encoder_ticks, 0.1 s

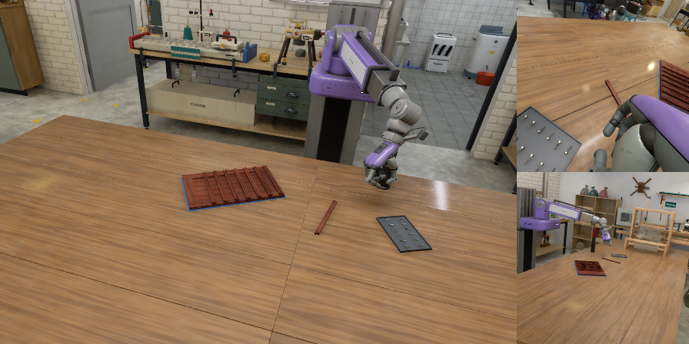R joints -23 80 82 -26 -63 96, 667 194 96, 16 32 -93, 53 -83 -19, 5, tips 17 30 104, 18 65 105, 6 36 87, -8 32 78, -18 32 70. Torso joints 655. Base. Camera 1623 38 663, -83 -20 -52, -27 96 5
1791,2962,82,1749,1337,3141,5,17,30,104,18,65,105,6,36,87,-8,32,78,-18,32,70,655,0,0,2048

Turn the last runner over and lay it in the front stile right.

1795,2963,85,1745,1330,3154,6,17,30,104,17,65,105,6,37,86,-8,32,78,-18,32,70,655,0,0,2048
